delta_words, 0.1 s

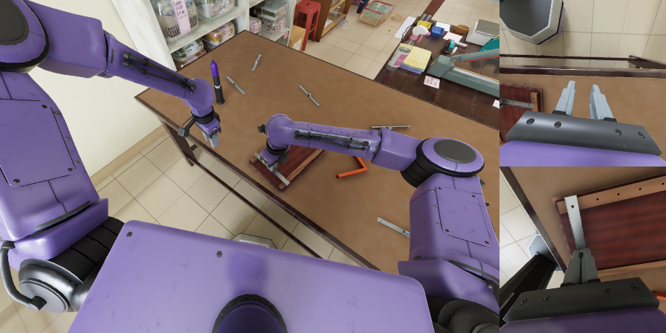R 86 576 316, 0 100 0, 75 0 67, 7. L -146 525 400, 0 100 0, -68 0 73, 30. Base. Camera 638, 0 88 48, 100 0 0

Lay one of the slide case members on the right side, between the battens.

R left 4 down 5 near 1 ccw 1 close 7 L down 1 tipaway 0 B500500500
